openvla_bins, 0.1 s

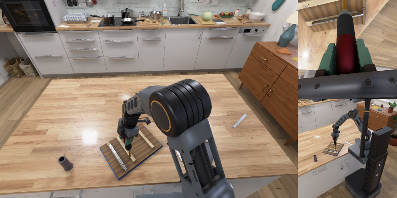R -111 195 708, -21 82 53, 62 53 -58, 35. Base. Camera 829, 0 -73 -68

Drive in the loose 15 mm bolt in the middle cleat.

128 127 127 128 128 128 0 128 128 128
